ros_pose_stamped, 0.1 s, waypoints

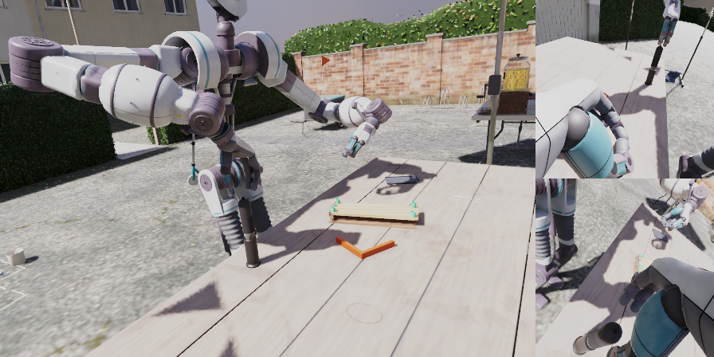R 359 -364 1019, 6 -10 -99, 0 100 -10, 65, tips 21 15 153, 34 101 154, 9 101 155. L 401 205 961, -56 -32 -77, -50 87 0, 0, tips 25 -50 132, 28 -64 135, 9 -55 81. Base. Camera 1056 -1065 1352, -61 73 -31, 78 61 -11
right_pose: {position: {x: 0.3593, y: -0.3638, z: 1.0190}, orientation: {x: 0.000, y: 0.998, z: -0.048, w: 0.028}}
right_gripper: {position: 0.0652}
right_thumb: {thumb_x: 0.0214, thumb_y: 0.0152, thumb_z: 0.1528}
right_index: {index_x: 0.0339, index_y: 0.1008, index_z: 0.1545}
right_middle: {middle_x: 0.0088, middle_y: 0.1009, middle_z: 0.1547}
left_pose: {position: {x: 0.4012, y: 0.2051, z: 0.9606}, orientation: {x: 0.242, y: -0.908, z: 0.088, w: 0.330}}
left_gripper: {position: 0.0000}
left_thumb: {thumb_x: 0.0248, thumb_y: -0.0502, thumb_z: 0.1323}
left_index: {index_x: 0.0280, index_y: -0.0636, index_z: 0.1351}
left_middle: {middle_x: 0.0091, middle_y: -0.0553, middle_z: 0.0809}
base: {forward: 0.0000, left: 0.0000, turn_left: 0.000}

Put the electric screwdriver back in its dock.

right_pose: {position: {x: 0.3592, y: -0.3637, z: 1.0350}, orientation: {x: 0.000, y: 0.999, z: -0.046, w: 0.026}}
right_gripper: {position: 0.0833}
right_thumb: {thumb_x: 0.0215, thumb_y: 0.0060, thumb_z: 0.1528}
right_index: {index_x: 0.0339, index_y: 0.1098, index_z: 0.1545}
right_middle: {middle_x: 0.0088, middle_y: 0.1099, middle_z: 0.1547}
left_pose: {position: {x: 0.4018, y: 0.2046, z: 0.9600}, orientation: {x: 0.243, y: -0.910, z: 0.087, w: 0.326}}
left_gripper: {position: 0.0005}
left_thumb: {thumb_x: 0.0245, thumb_y: -0.0519, thumb_z: 0.1317}
left_index: {index_x: 0.0281, index_y: -0.0626, index_z: 0.1340}
left_middle: {middle_x: 0.0090, middle_y: -0.0553, middle_z: 0.0808}
base: {forward: -0.0003, left: 0.0000, turn_left: 0.000}
